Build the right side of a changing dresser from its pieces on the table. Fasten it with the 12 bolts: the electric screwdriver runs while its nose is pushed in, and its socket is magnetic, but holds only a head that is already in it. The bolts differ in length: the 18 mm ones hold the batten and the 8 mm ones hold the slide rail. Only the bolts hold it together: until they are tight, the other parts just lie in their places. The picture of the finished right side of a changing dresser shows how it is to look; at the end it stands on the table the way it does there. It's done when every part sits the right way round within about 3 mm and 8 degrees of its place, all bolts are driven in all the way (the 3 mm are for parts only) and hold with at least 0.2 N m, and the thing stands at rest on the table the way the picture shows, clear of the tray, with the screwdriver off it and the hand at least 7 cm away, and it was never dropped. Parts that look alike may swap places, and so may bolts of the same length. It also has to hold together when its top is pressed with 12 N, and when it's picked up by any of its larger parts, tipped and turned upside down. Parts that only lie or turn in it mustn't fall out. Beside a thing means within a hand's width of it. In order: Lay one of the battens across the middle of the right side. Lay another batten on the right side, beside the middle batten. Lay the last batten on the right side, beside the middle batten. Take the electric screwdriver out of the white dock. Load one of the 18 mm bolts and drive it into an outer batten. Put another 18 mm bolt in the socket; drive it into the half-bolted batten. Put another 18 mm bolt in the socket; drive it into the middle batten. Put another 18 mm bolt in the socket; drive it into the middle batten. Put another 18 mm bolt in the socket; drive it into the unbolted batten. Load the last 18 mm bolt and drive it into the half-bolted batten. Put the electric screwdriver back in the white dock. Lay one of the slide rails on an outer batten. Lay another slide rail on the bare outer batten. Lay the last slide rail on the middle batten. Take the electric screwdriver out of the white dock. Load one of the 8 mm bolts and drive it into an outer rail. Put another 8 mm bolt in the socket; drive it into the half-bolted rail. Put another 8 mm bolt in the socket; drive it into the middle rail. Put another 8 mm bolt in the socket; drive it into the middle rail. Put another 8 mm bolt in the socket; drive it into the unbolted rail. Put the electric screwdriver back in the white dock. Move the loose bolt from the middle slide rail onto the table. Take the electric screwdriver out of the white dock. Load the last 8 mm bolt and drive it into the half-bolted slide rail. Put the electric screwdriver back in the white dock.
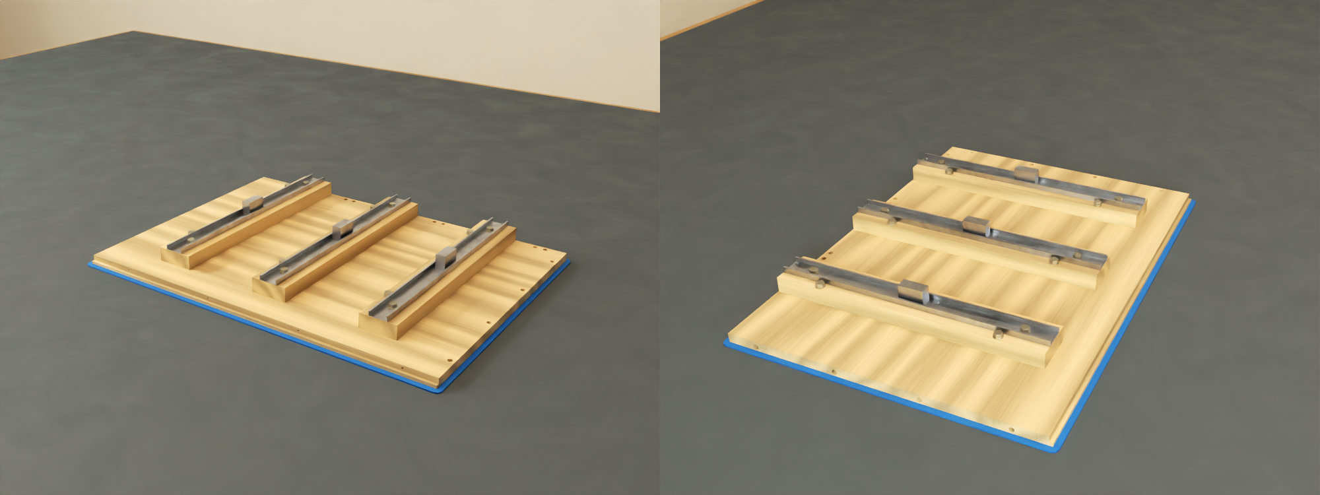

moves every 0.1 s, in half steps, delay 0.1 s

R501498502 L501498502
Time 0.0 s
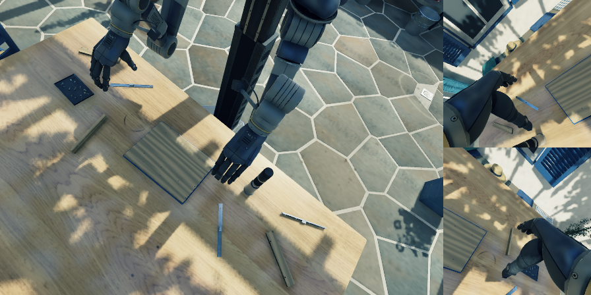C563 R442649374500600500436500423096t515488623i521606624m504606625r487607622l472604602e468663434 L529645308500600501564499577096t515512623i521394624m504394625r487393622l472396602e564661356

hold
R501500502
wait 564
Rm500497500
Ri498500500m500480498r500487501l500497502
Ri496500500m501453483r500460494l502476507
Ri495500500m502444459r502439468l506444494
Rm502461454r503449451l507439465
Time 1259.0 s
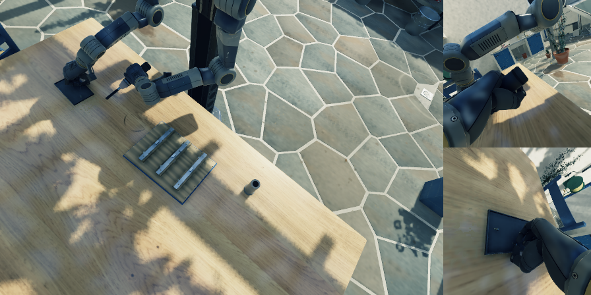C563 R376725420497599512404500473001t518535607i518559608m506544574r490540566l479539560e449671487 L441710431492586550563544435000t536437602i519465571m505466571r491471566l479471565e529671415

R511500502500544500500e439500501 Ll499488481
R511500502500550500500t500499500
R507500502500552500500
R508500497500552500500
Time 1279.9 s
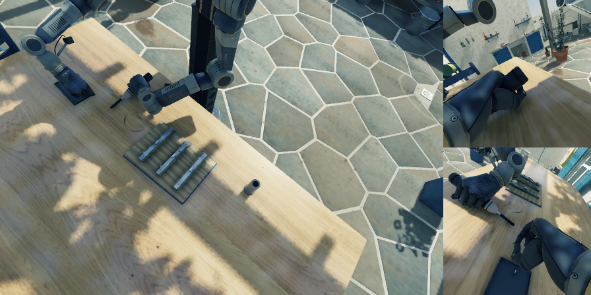C563 R396714401516597517574500433000t518541606i519553607m507545563r490543556l478542551e399655476 L442727430492586551563544435000t536437603i520465571m505466571r491471566l479471565e527671412

R562534442499512498500 L499508498
R548544455499510498500 L503504501500500500500m500491487
R532548469498508501500
R517542483498506501500
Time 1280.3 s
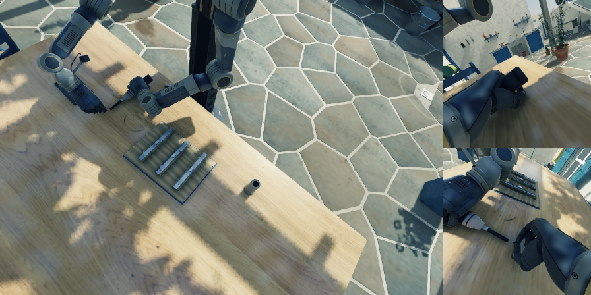C563 R408722389518597516568499427000t518541606i519553607m507545563r490543556l478542551e403657468 L441729429491587549562544435000t536437602i520465571m505466571r491471566l479471565e526671411

R507530495 Lt498497499
R503516501
R501508502 Lt497497499
hold
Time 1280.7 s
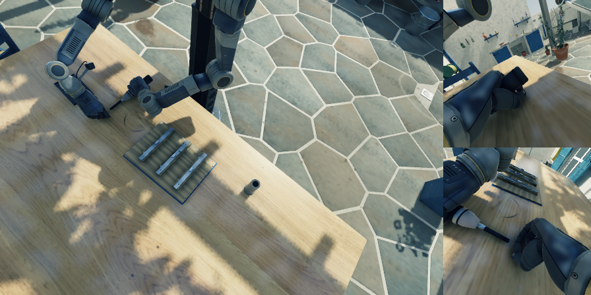C563 R409728387519597515567499426000t518541606i519553607m507545563r490543556l478542551e405657465 L441729429491587549562544435000t536436602i520465571m505466571r491471566l479471565e526671411

Lt497496499m501490488
hold
Lt497496499
Ll499488481
Lt496495498
hold
Lt496495497
Lm500491487
Lt496495497r499487491
hold
Lt496495497
hold
Lt496494497
L500500500
L499498498
L496498495m499491487
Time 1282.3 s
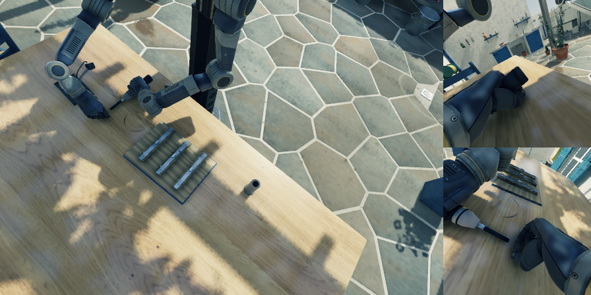C563 R409728387518597515567499426000t518541605i519553607m507545563r490543556l478542551e405657465 L441729429491587549562544434000t534435602i520464571m506466571r491471566l479471565e526671411

L494496494t498497498
L495494493t500499499r498487490
Rt500504498 L495496493
L495496493i502492484
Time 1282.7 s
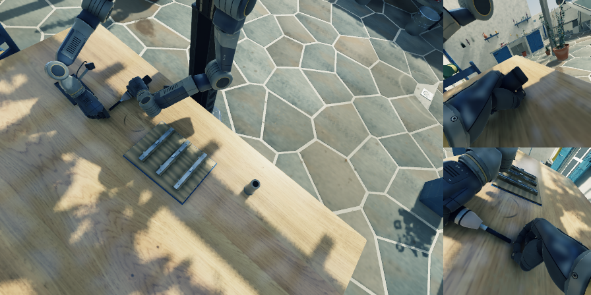C563 R409728387519597515567499426000t518541606i519553607m507545563r490543556l478542551e405657465 L440728428491586550562544435000t535436603i520465571m505466571r491471566l479471565e525671410

L496498495
L496498495
L495498493m500490487
Ri501495497 L494498494
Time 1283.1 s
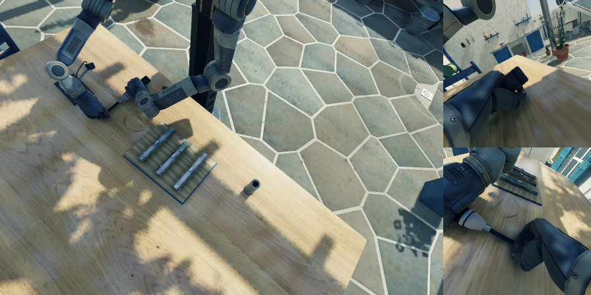C563 R409728387518597515567499426000t518541605i519553607m507545563r490543556l478542551e405657465 L439728427491586550562544435000t536437603i520465571m505466571r491471566l479471565e524671408

R503502503 L493498492
L493496492
L495496491
L495496491
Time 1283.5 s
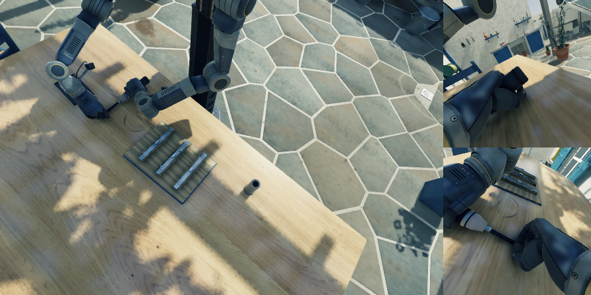C563 R409728387518597515567499426000t517541605i519553607m507545563r490543556l478542551e405657465 L438728426491586550562544435000t536437603i520465571m505466571r491471566l479471565e523671407

L495496491
L495496491m500491488
R506500506 Li501492484
Rt502504498
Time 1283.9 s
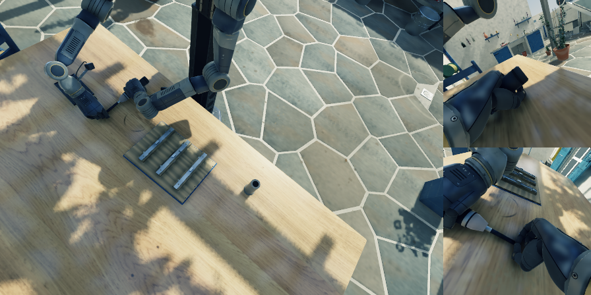C563 R408727387518597515567499426000t517541605i519553607m507545563r490543556l478542551e405657465 L438728426491586550562544435000t536437603i520465571m505466571r491471566l479471565e523671407

Rt502502499i501497498m500500501l500500501 L500494494
R506500506m500499502r500499502l500499502
Rm500499503 Ll498489481
Rr500499502l501499502 L499496496
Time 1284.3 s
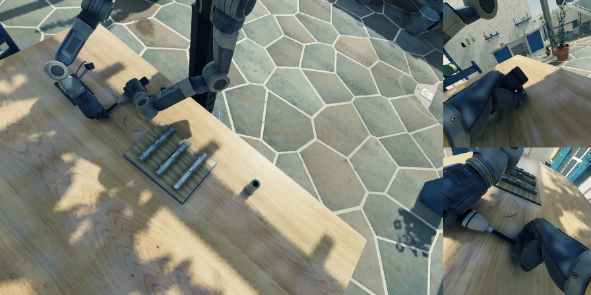C563 R409727387518597515567499426000t517541605i519554607m507545564r490543557l478542552e405657465 L438728426492586550562544435000t536437603i520465571m505466571r491471566l479471565e523671407

L501496497
R506498506t502504499i501495498r499500500l501500500 L502496499m501490487
Ri501495497m500500499r499501499l500501499 L503496501l499488481
Rt501503499i500497498r500500499l500500499 L503494501
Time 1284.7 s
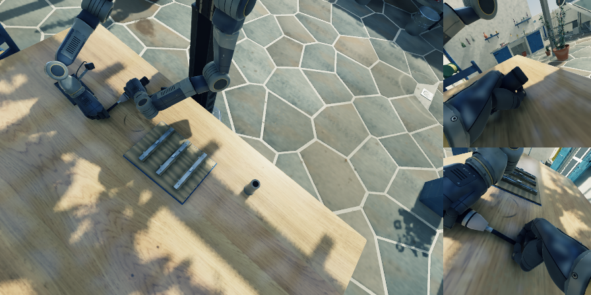C563 R409727387518597515567499426000t518541605i520554607m507544566r490542559l479541553e405657465 L438728426492586550562544435000t536437603i520465571m506466571r491471566l478471565e523671407

Rt500500499i500500499m500500499r501500500l500500501
Rt500499500i500501500m500500501l500499501 L502496499l499488480
Rt500497500i500503500m500500501
Rt500496500i500504500 Li502492484m500491488
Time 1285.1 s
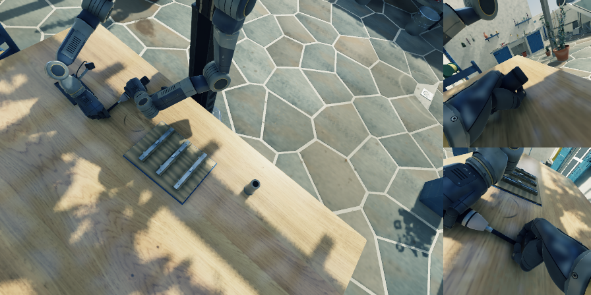C563 R409727387518597515567499426000t518541605i520554607m507544565r491542558l478541553e405657466 L439728426492586550562544435000t536437603i520465571m506466571r491471566l479471565e523671407

hold
Ll500488480
hold
Ri499501500m500499503r499499502l500500502
Rt500499501m500500506l501499504
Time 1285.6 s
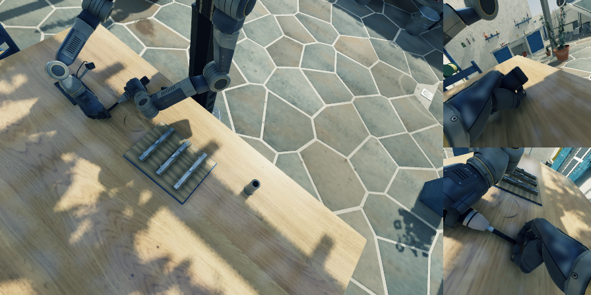C563 R409727388519597515567499426000t517537605i520558607m507544566r491542558l478540554e405658466 L439728426492586550562544435000t536437603i520465571m506466571r491471566l479471565e523671407

Rm500500506r500497504 Lm499491487r499487490
R502496499t500499501m499500505r500498504l501499504
R502488499i500500501l500500502 L503496503
R503474501t500499500r500500502l500500502 L509494507
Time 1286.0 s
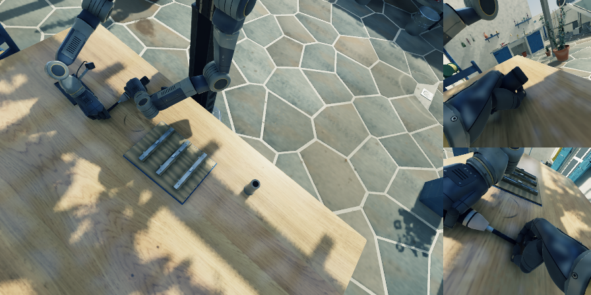C563 R409727387518597515567499426001t517536606i519559607m507544572r490539563l479539558e405658466 L439728426492586550562544435000t536437603i520465571m505466571r491471566l479471565e523671407

R501462502m500500501e489494510 L513488512
R501456502r500501501 L516478515
R503462503r500501501 L519470517l499488480
R503480503r500501501 L516466515
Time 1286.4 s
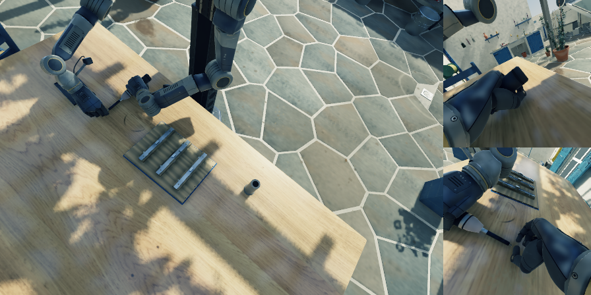C563 R409720387518597515567499426001t517535606i519559608m506543574r490539565l479539560e403657468 L441725429492586550562544435000t536437603i520465571m505466571r491471566l479471565e526671411

L513472512i501492484m500490488
Rr500500501 L506484506
hold
hold
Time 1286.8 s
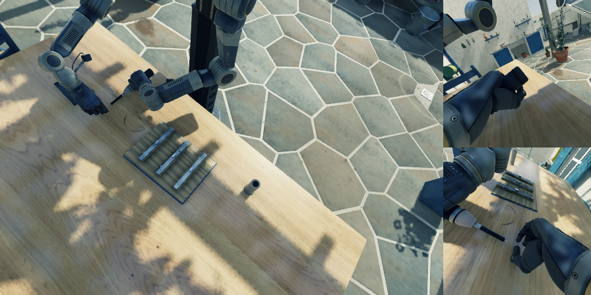C563 R409717388518597515567499426001t517535606i519559608m506543574r490540566l479539560e403657469 L443720431492586550562544435000t536437603i520465571m505466571r491471566l479471565e529671416

hold
hold
Ll499488481
Lr498487491
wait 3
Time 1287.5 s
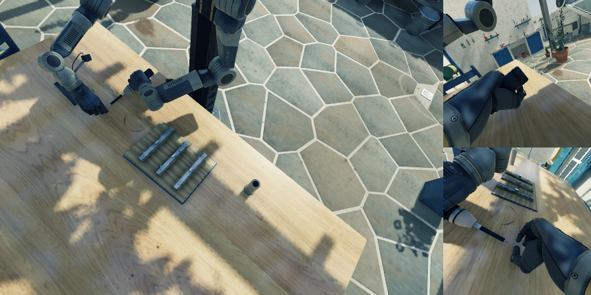C563 R409718388518597515567499426001t517535606i519559608m506543574r490540566l479539560e403657469 L443720431492586550562544435000t536437603i520465571m506466571r491471566l479471565e529671416

Lm501491487r498487490
Li502492484
hold
hold
hold
hold
hold
Lm500491487
Lr499487490
hold
hold
hold
hold
hold
Lm499490487
hold
hold
Li501492484
hold
hold
hold
hold
Lm500490488
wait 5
Li502492484
Lm501491487r498487491
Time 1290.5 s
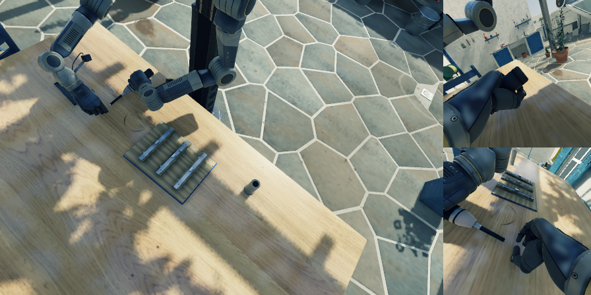C563 R409718388518597515567499426001t517535606i519559608m506543574r490540566l479539560e403657469 L443720431492586550562544435000t536437603i520465571m506466571r491471566l479471565e529671416

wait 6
Lm500491487r498487490
hold
hold
hold
hold
hold
L502496499l498489480
L503486497496498499500m499490487
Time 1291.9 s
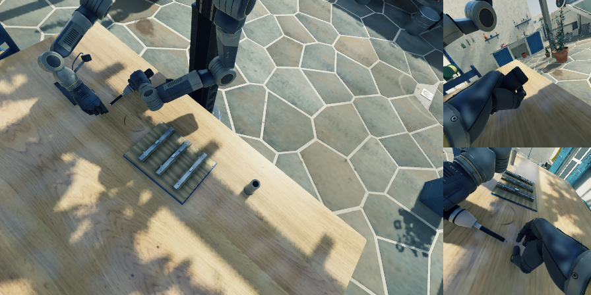C563 R409718388518597515567499426001t517535606i519559608m506543574r490540566l479539560e403657469 L443720431492586550562544435000t536437603i520465571m506466571r491471566l479471565e529671416

L505474490495492498500i501492484
L508454480490482495500r499487490
L509434471484472491500
R502492506499500503500 L512420462476462485500l500488480
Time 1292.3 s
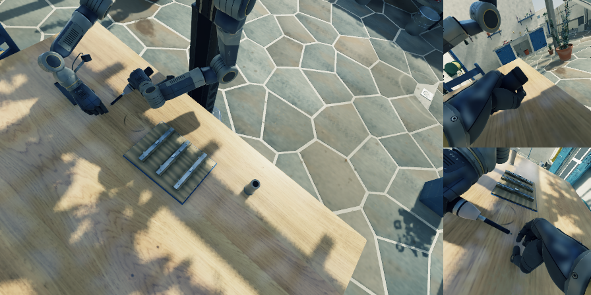C563 R409718388519597515567499426001t517535606i519559608m506543574r490540566l479539560e403657469 L444715428490588547568540438000t536437603i519465571m505466571r491471566l478472565e532671420

R501484515496500506500 L513416453472452482500
R498470529491500512500 L513416447470448481500
R495456540486500516500 L513418442470448481500m500490488
R497448544485500518500 L514420440472448482500
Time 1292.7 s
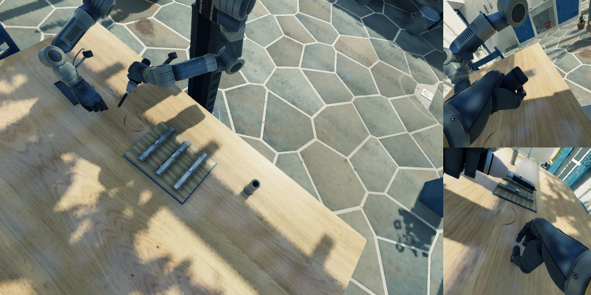C563 R408714391514598512567499426001t517535606i519559608m506543574r490540566l479539560e405659474 L446698417490596525590520460000t536437603i519465571m505466571r491471566l479471565e538669431

R497450544485500518500 L515424435477450483500
R498464535490500514500 L515428429490458489500
R499478520495500508500 L517432424508466497500i502492484
R501490508 L519438417527472509500r498487491
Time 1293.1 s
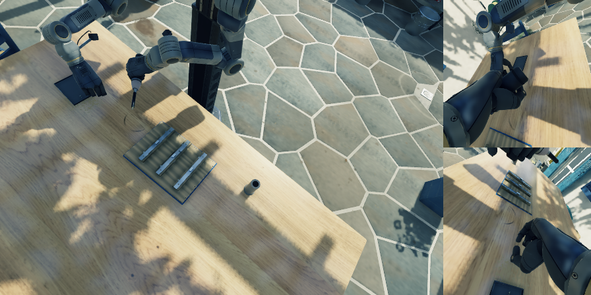C563 R407705399502600501567499426001t517535606i519559608m506543574r490540566l479539560e413664486 L449683404495599509599506491000t536437603i519465571m505466571r491471566l479471565e536670427

R501496504501498502500 L519442412541478519500m501491487l499488481
L523446411549482523500
L524448408552484526500
L524452408554484527500
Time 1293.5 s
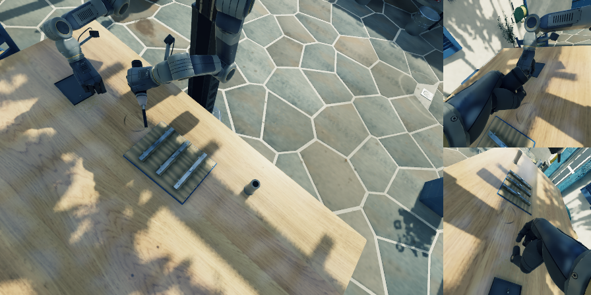C563 R406703400499600500567500426001t517535606i519559608m506543574r490540566l479539560e414665487 L453668384480591535597516516000t536437603i520465571m506466571r491471566l479471565e528671417

L524458408555482529500
L525466406555480529500e500494447
L525476406558480530500m500490488
L526490408558480530500r499487491
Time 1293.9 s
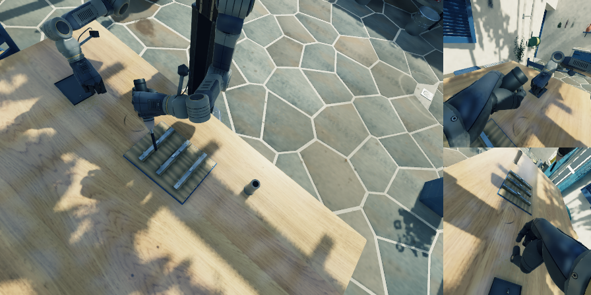C563 R407703400499600500567501426001t517535606i519559608m506543574r490540566l479539560e414665487 L458659364455562565589524538000t536437603i520465571m506466570r491471566l479471564e525671404

L524504413557480528500
L519522423554482527500
L515538435549484525500
L512548451537486519500
